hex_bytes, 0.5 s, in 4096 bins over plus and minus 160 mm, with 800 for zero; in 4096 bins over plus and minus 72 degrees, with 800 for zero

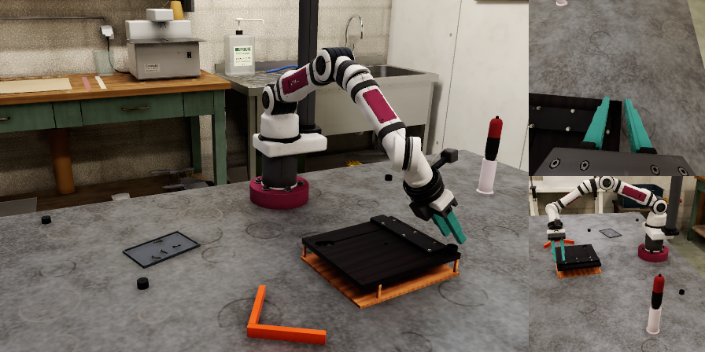R 380 443 880, 55 79 28, 46 0 -89, 27. Camera 537, 0 34 94, 100 0 0

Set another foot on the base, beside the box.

9A56DE96A87480376C9FA
